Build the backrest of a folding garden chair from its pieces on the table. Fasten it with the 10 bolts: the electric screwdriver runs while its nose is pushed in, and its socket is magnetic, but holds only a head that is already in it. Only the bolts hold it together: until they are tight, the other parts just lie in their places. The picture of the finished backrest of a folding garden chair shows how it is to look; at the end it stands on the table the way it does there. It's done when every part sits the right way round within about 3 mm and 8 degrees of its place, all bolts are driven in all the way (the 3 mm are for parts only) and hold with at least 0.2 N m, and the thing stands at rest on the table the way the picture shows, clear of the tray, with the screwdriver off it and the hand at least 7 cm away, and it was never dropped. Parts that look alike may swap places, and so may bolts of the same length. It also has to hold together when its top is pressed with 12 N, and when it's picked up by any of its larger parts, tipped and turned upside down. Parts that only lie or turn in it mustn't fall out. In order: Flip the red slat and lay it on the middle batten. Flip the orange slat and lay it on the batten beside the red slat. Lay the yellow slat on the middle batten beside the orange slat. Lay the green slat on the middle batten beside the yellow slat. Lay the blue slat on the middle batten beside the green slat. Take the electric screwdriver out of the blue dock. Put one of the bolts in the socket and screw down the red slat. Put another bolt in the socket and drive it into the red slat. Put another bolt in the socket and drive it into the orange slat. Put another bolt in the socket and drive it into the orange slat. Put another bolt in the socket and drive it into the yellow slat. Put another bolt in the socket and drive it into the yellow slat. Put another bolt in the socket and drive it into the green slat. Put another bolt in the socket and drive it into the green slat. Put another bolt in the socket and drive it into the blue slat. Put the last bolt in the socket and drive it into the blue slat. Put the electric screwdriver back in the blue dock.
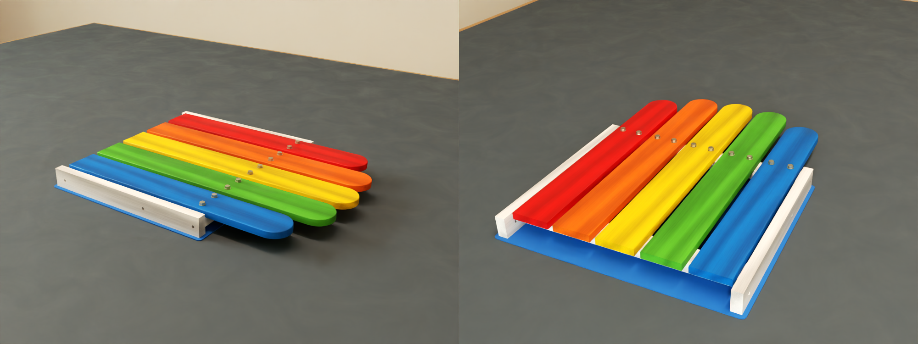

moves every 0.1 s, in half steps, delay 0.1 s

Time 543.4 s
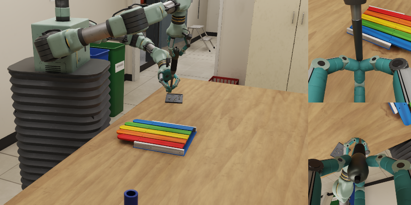C520 R530585658497597523400498495028t500476644i518510643m482511643e484540593 L527633671520550416419460457000t500507633i507496633m493496632e475588777

R497500493502476494500t499513494
R498498496504462491500t499513494 Lt500496497
R496498499503456490500t499513494i483492491
R495498504503454490500t499513494 Li495503496
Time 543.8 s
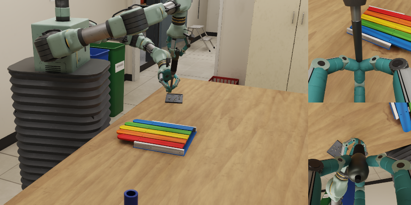C520 R530585658497597524402502480028t500476644i518510643m482511643e484541592 L527633671520550416419460457000t500507633i507496633m493496632e475588777

R495498504503454490500t499513494
R496498502503456490500t499513494 Lm505503496
R496498499503456490500t499513494 Lt500495497i494504495m506503496
R496498499503456490500t499513494 Lt500494496m507504495
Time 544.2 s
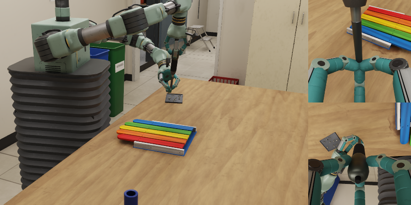C520 R530585659496597525414509451028t500476644i518511643m482511643e484540593 L527633671520550416419460457000t500507633i507496633m493496633e475588777

R497496498504454491500t499513494 Li493505494
R497498498504454491500t499513495 Lt500494495i492505493m508505493
R497498498504456491500t499513495 Lt500493495i491506493m509505493
R497498498503456490500
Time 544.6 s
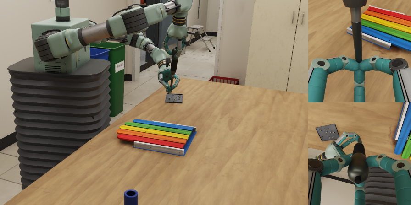C520 R530585659495597526432515429028t500476644i518511643m482511643e484540593 L527633671520550416419460457000t500507633i507495633m493496633e475588777

R497498498503456490500t499513494
R497498498503454490500t499513494 Lm509506493
R497498498504454491500t499513494
R497498498503464492500
